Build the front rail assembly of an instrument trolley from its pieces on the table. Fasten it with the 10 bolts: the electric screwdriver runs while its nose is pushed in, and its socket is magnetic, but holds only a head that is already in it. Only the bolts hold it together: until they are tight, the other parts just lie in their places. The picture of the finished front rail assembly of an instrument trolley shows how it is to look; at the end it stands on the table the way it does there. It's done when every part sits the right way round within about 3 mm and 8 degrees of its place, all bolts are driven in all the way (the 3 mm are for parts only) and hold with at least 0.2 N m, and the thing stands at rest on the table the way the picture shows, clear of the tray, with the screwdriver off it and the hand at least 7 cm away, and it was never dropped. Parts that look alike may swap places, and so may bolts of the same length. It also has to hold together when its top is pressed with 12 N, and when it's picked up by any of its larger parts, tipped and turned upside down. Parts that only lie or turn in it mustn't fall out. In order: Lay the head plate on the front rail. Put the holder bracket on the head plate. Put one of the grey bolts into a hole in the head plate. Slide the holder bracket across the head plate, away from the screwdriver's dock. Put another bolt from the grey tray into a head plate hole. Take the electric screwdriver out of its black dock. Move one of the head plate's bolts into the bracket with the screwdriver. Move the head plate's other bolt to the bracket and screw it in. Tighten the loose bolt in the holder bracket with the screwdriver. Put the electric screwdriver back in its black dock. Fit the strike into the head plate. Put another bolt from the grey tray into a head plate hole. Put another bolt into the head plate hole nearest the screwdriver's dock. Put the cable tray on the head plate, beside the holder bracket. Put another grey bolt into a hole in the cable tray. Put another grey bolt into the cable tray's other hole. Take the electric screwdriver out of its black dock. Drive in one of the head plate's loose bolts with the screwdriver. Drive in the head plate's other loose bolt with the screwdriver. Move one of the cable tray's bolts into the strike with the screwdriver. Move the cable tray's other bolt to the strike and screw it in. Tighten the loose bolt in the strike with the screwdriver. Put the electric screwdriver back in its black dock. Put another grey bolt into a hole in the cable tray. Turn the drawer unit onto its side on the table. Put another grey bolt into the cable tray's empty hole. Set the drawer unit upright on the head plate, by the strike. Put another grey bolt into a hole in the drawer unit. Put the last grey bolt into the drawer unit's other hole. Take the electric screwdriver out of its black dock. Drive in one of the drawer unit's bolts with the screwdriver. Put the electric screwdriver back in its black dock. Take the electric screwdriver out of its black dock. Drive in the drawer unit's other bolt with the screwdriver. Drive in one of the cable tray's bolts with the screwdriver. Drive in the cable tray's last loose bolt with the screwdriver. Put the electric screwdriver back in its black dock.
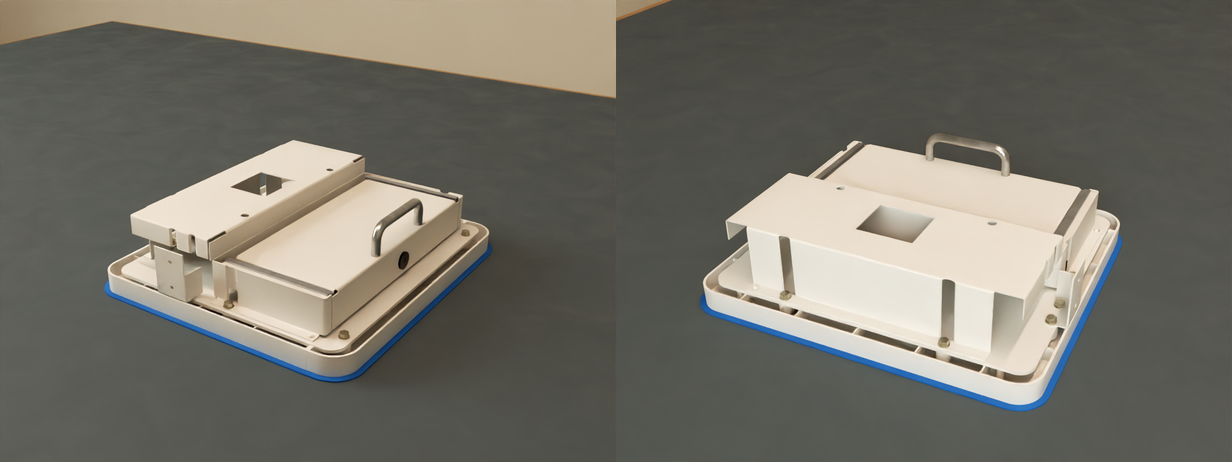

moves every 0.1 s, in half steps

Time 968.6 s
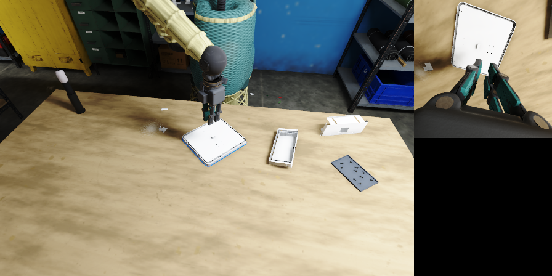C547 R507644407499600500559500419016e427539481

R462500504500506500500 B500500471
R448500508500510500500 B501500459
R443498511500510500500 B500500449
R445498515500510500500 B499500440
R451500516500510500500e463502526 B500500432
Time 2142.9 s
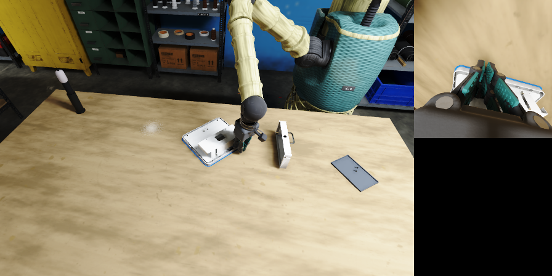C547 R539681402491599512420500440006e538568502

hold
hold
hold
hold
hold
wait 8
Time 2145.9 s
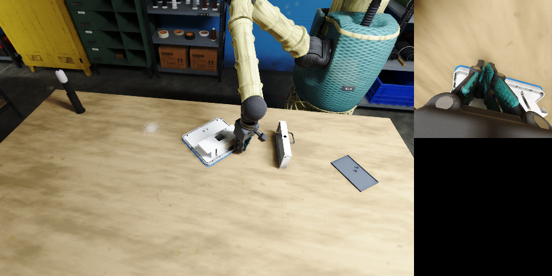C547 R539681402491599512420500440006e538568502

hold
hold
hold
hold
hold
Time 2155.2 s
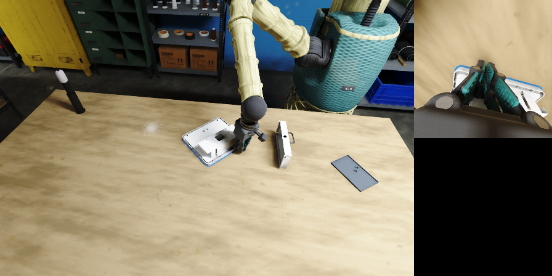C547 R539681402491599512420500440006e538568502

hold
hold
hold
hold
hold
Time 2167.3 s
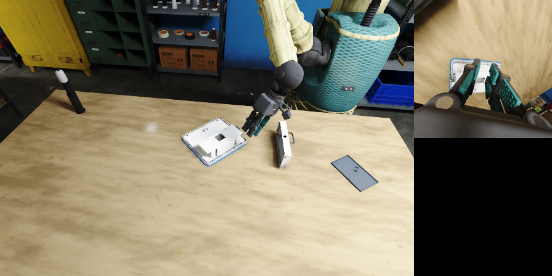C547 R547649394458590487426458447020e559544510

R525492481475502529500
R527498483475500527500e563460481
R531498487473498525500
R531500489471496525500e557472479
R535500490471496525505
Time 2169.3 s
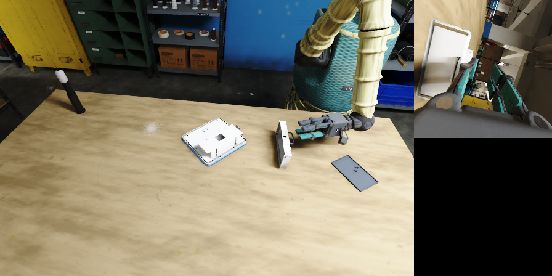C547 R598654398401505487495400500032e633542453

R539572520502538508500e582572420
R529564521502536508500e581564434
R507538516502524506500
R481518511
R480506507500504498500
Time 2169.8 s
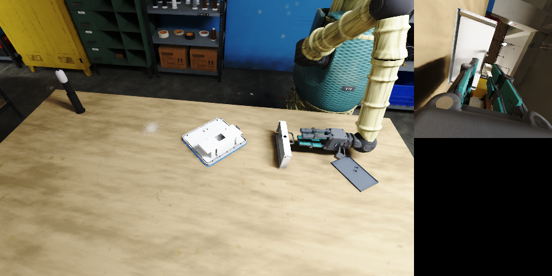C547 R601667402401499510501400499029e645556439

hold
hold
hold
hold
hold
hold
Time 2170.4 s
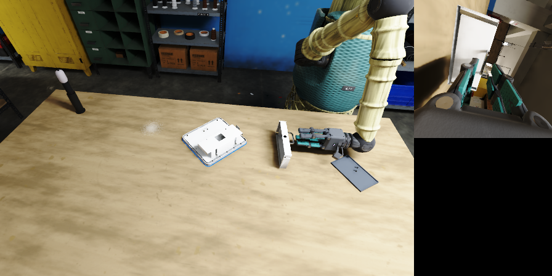C547 R601667402401500511500400499029e645556439

hold
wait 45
R500500500500500500488
R492500504
R482500507500500502492
R476502505
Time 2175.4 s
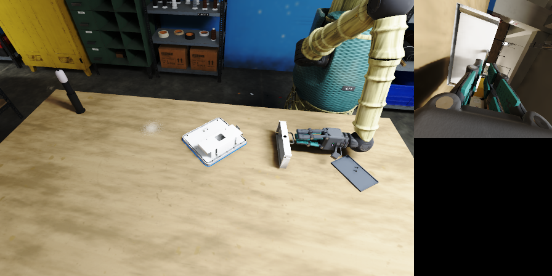C547 R599668403401499511501400499015e644556439

R476502501
R478500501e480498501
R480498503
R482498503
R488498503
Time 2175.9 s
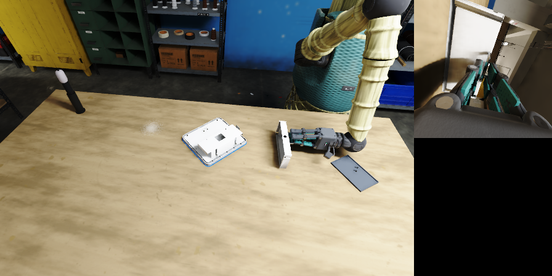C547 R593668403401499511501400499015e641556439

R492498502
R496500500
hold
R502500500498500500485
hold
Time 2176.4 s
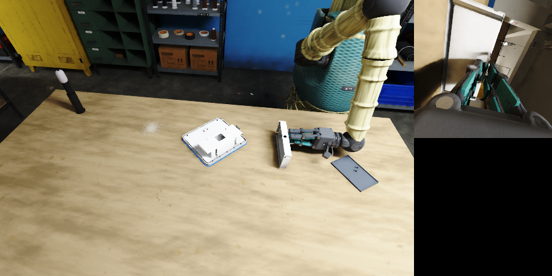C547 R592668403401499511501400500010e640555439

hold
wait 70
R500496500
R500486500
R500472500e495480518
R502454502500502500500
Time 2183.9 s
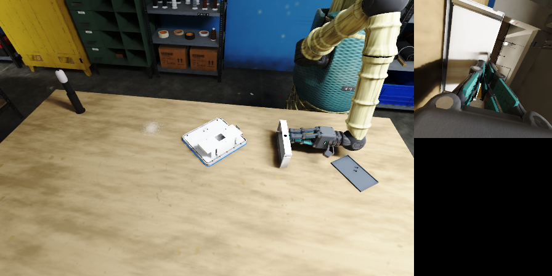C547 R592665403401500511500400500006e640553441

R500442502
R500438502500500502500e498460542
R500444502
R500458500
R502472498
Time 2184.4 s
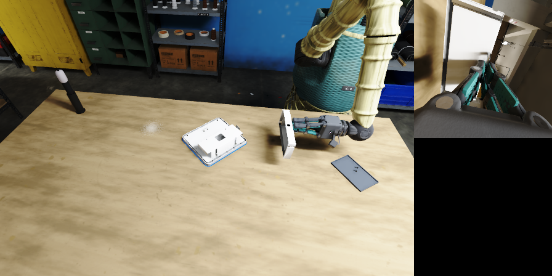C547 R591651404401500512500400500006e639544451

hold
R502496500
hold
hold
hold
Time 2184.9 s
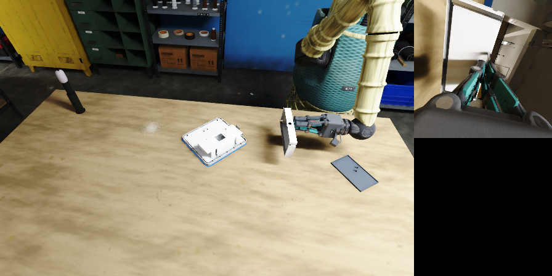C547 R592650403401500512500400500006e640543452

hold
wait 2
R504498498 B500500506
R514498491500498500500 B500500515
R527498481500494502500e508504496 B500500518
R521498487500496502500 B499500512
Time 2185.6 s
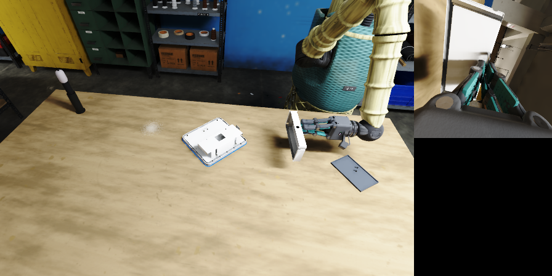C547 R600649398400499506501400500006e644543450

R494500504 B492500504
R475498517500504500500 B478500500
R479494519 B463500499
R491494514 B453500500
B451500501
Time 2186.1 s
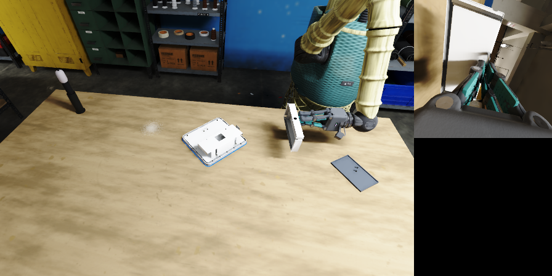C547 R599650414400500507500400500006e645543465

R500498500500502502500 B454500501
R500498500 B464500500
B478500500
R496502498 B492500495
R484502507500504500500 B499500481
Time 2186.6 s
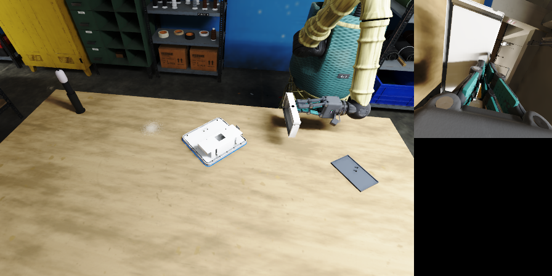C547 R601649430400499508501400500006e647543480

R461500528500508500500e474494507 B500500463
R440496549498512500500 B500500448
R441496553498512500500 B500500442
R464498536500510502500e474494509 B501500445
R494498510500502502500 B501500456
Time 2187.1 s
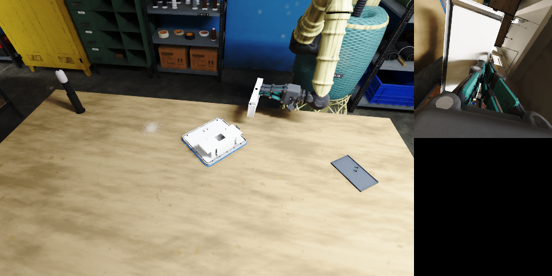C547 R566649461406500534500400500006e623541495

R519500481500496500500 B500500471
R542498454500490502500
R551496440500488502500e535508480
R545498446502490500500
R525498471502494500500
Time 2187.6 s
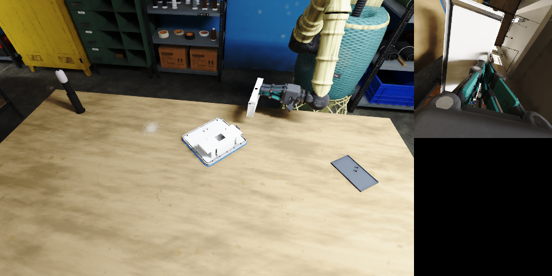C547 R569650458405500532500400499006e626543495

R511498488500496502500
R504498496
R502498498
hold
hold
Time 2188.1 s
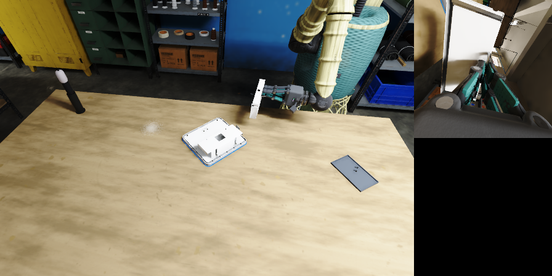C547 R571650456405499531500400500006e627543494

R500498502
R500498500
hold
hold
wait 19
R496494502498502498500
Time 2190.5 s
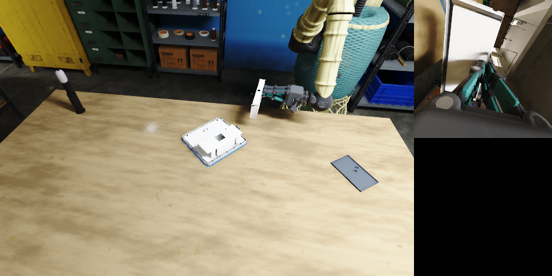C547 R571650456405499531500400500006e627543494

R484486503496502490500
R470480505493504482500
R458476506487508473500e429466569
R450478506485510469500
R448482506483508471500
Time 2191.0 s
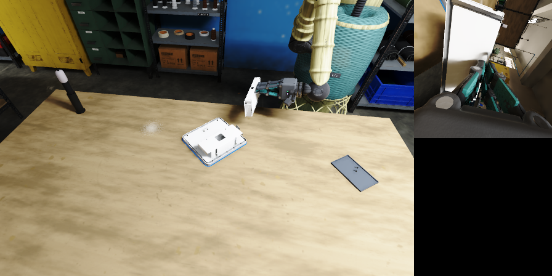C547 R562645457409521535481402508006e613536508

R452486504483508471500e421484572
R456488502481510471500
R454492500481510471500
R456494496481510473500
R458496494481510473500e423510556
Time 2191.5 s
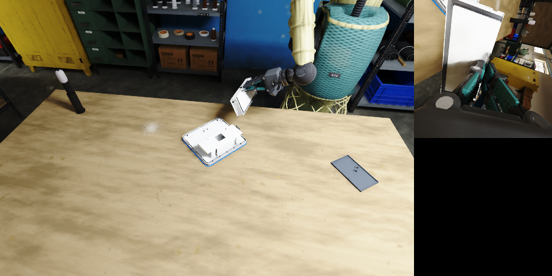C547 R549643457423551537456414527006e592534526

R456500494481510473500
R452504494481510471500
R454504490481510471500
R455506484481510471500e426534543
R455508482483510473500
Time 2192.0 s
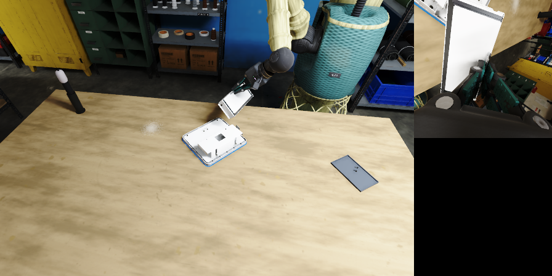C547 R536644454444576533438436545006e571540540

R453512478483512473500
R455512474481512473500
R453514472479512473500e431550525
R451516468479512473500
R448518466479512473500
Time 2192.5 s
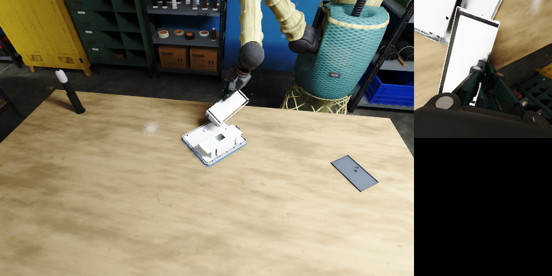C547 R523649447471593524431462562006e554553546

R446518461479514475500
R442522459477516479500e448560504
R440530461475516481500
R444538463477516481500
R451542468479514485500
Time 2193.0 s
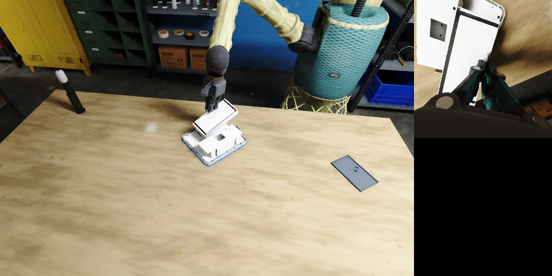C547 R507657436494600507436491576006e540569546

R467544472484510491500
R485542485492506496500
R498538494e486522493
R504532500
R504524502
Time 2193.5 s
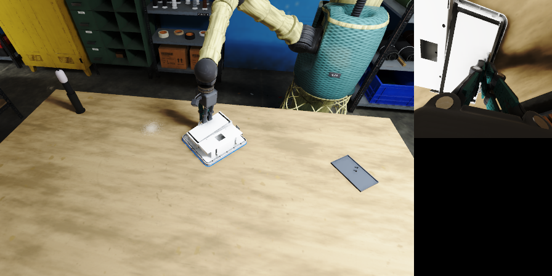C547 R502669433499600500440499580006e535576544

hold
hold
R500500498
hold
hold
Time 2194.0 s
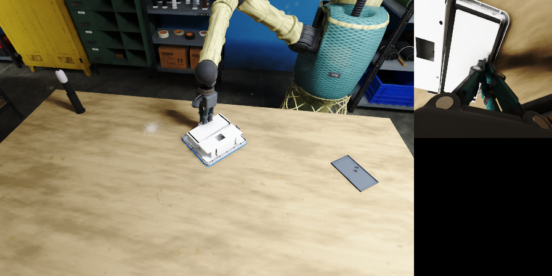C547 R502670433499600500439500579006e535577544

hold
hold
hold
hold
hold
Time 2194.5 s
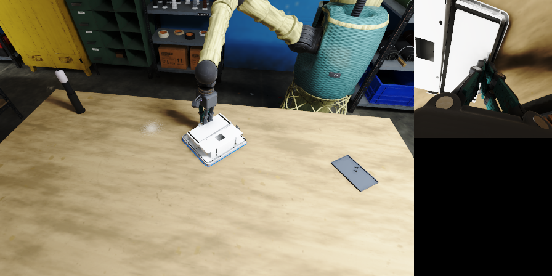C547 R502670433499600500439500579006e535577544

hold
hold
hold
hold
hold
hold
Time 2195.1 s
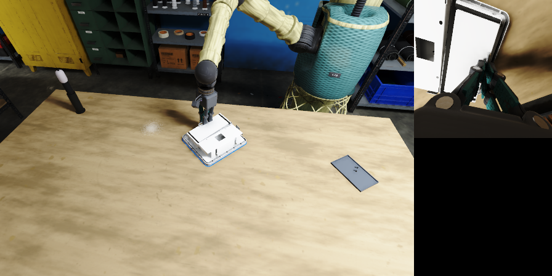C547 R502670433499600500439500579006e535577544

hold
hold
hold
hold
hold
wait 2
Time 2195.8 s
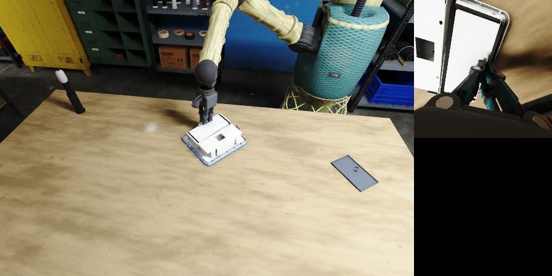C547 R502670433499600500439500579006e535577544

hold
hold
hold
hold
hold
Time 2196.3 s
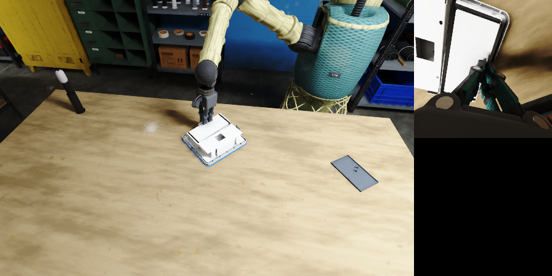C547 R502670433499600500439500579006e535577544

hold
hold
hold
hold
hold
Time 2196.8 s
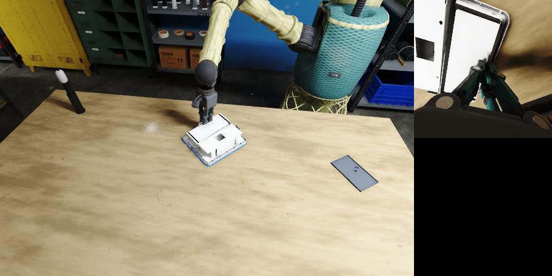C547 R502670433499600500439500579006e535577544

hold
hold
hold
hold
hold
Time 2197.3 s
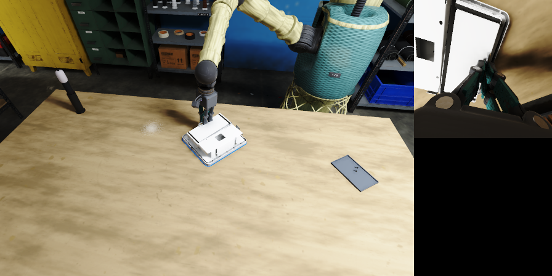C547 R502670433499600500439500579006e535577544

hold
hold
hold
hold
hold
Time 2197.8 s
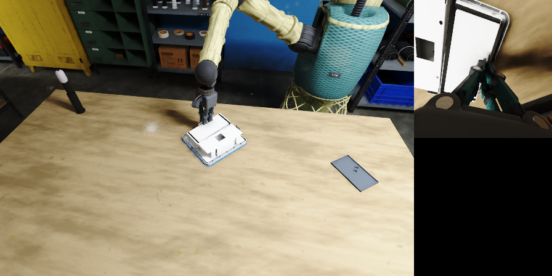C547 R502670433499600500439500579006e535577544

hold
hold
hold
hold
hold
hold
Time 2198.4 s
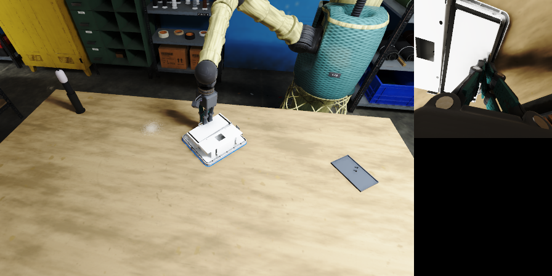C547 R502670433499600500439500579006e535577544

hold
hold
hold
hold
hold
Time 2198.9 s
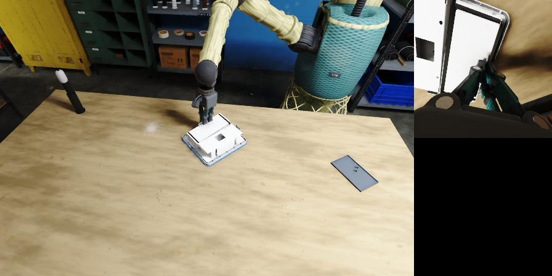C547 R502670433499600500439500579006e535577544

hold
hold
hold
hold
hold
hold
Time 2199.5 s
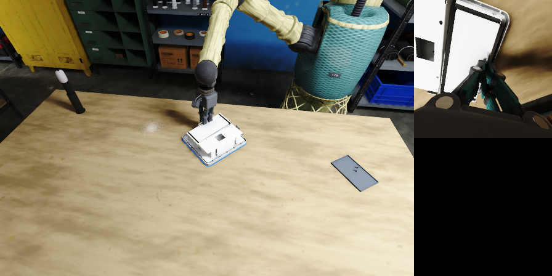C547 R502670433499600500439500579006e535577544

hold
hold
hold
hold
hold
hold
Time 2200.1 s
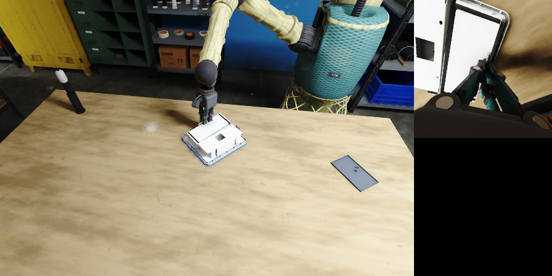C547 R502670433499600500439500579006e535577544

hold
hold
hold
hold
hold
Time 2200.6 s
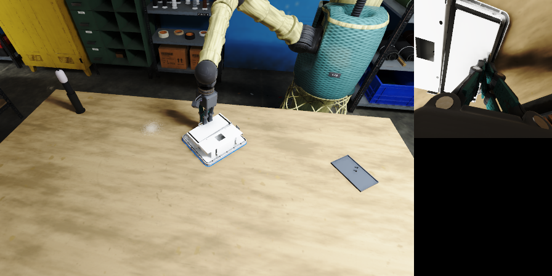C547 R502670433499600500439500579006e535577544

hold
hold
hold
hold
hold
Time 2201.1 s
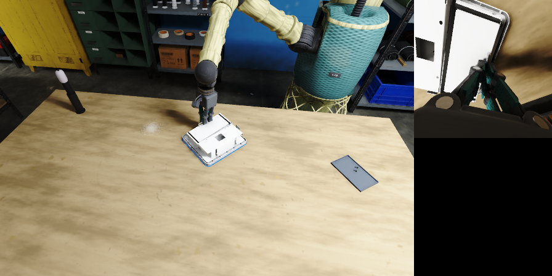C547 R502670433499600500439500579006e535577544

hold
hold
hold
hold
hold
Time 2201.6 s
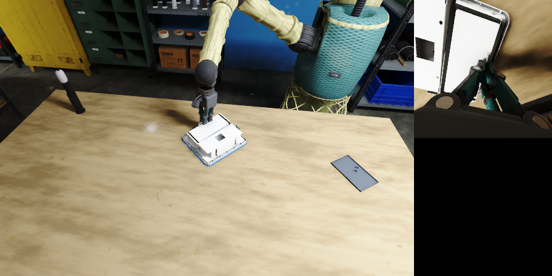C547 R502670433499600500439500579006e535577544

hold
hold
hold
hold
hold
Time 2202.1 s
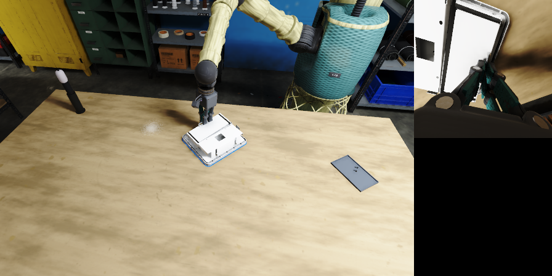C547 R502670433499600500439500579006e535577544

hold
hold
hold
hold
hold
hold
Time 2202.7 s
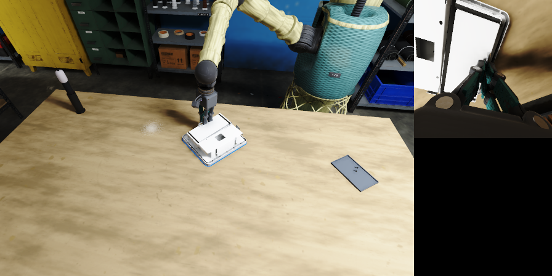C547 R502670433499600500439500579006e535577544

hold
hold
R500502498498502504500
R500504496494502508500
R500506496490502508500
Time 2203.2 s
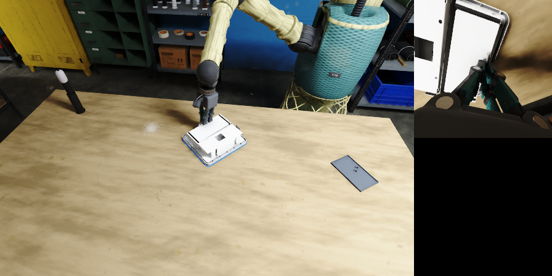C547 R503671433496600498439500579006e535576545

R500506494490502508500
R498506494492502508500
R498504492
R498506492
R500508496498504500500
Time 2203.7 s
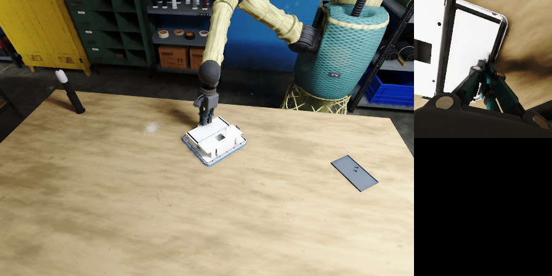C547 R502672433493599493440501580006e535575548

R504506496
R506506496
R506508496
hold
hold
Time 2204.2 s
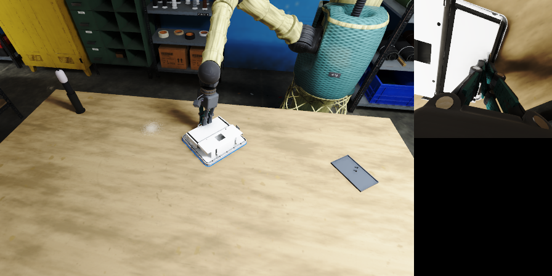C547 R502672433493600493440501580006e535576548

hold
hold
hold
hold
hold
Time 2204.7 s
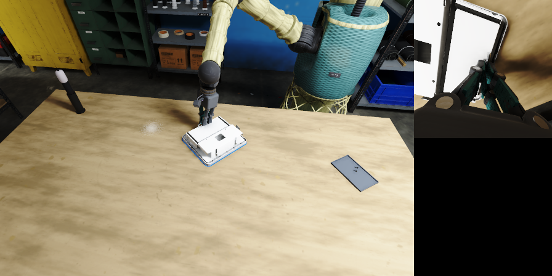C547 R502672433493600493440501580006e535576548

hold
hold
hold
hold
hold
hold
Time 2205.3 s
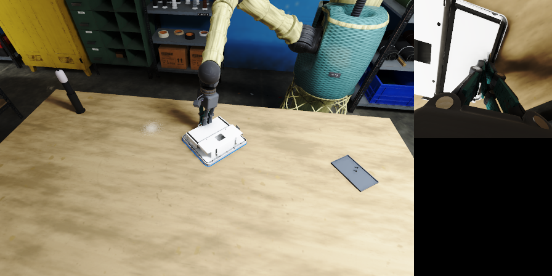C547 R502672433493600493440501580006e535575548

hold
hold
hold
hold
hold
